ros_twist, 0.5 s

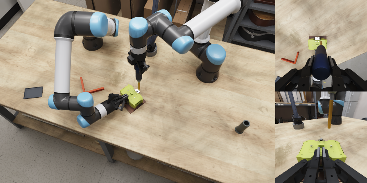R 454 -13 90, -84 49 -22, 50 87 0, 4. L 389 55 322, 0 0 -100, 50 87 0, 35. Camera 1012 281 1221, -47 -18 -86, -34 94 -1

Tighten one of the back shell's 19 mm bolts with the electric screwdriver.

right_twist: {linear: {x: 0.000, y: 0.000, z: 0.000}, angular: {x: 0.00, y: 0.00, z: 0.00}}
right_gripper: {position: 0.007}
left_twist: {linear: {x: -0.002, y: -0.039, z: -0.056}, angular: {x: 0.00, y: 0.00, z: 0.00}}
left_gripper: {position: 0.025}
